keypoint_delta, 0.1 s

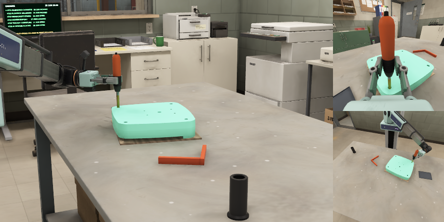R -190 304 1773, 96 0 -29, -29 0 -96, 29. Base. Camera 473, 0 23 97, 100 1 0

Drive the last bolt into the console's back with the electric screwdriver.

R500501500497500491503500510
